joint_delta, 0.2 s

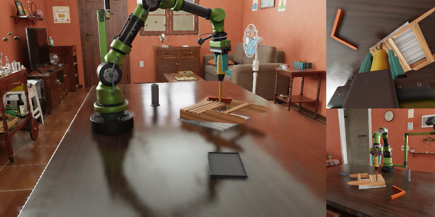R joints -12 27 4 79 -24 78 -21, 488 127 209, 14 4 -99, 25 -97 0, 37. Camera 73 -1130 382, 11 96 -27, 99 -12 -2

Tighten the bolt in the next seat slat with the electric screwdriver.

R497504497493489515497490
